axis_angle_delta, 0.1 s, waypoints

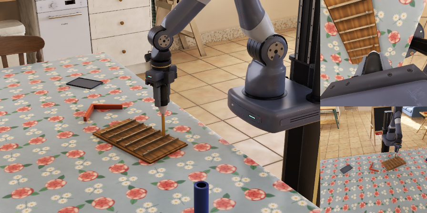R 452 -54 150, 0 -1 -100, -93 -38 1, 36. Base. Camera 1099 1287 773, -39 -83 -40, -90 44 -3

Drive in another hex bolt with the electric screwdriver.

position: 0.9 0.4 -0.4; rotation: -0.40 0.92 0.00 3.8; gripper: 0.0
base: 0.1 0.0 0.0
